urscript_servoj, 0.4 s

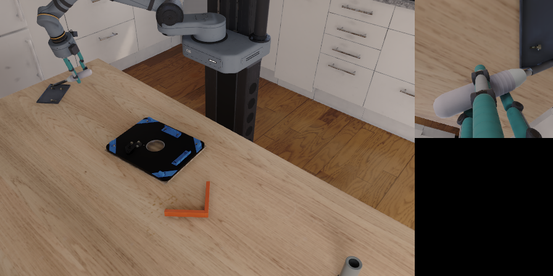R joints 42 0 58 72 -31 70 -125, 450 -425 821, -24 -3 -97, 92 -34 -21, 45. Torso joints 731. Base. Camera 1131 963 1651, -57 -52 -64, -67 74 0
servoj([0.7333, 0.0040, 1.0146, 1.2512, -0.5443, 1.2267, -2.1805])
rq_move(166)
set_torso([0.731])
set_base([0.000, 0.000, 0.0000])

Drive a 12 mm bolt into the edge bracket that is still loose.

servoj([0.7262, 0.0070, 0.9980, 1.2932, -0.5336, 1.1641, -2.1315])
rq_move(195)
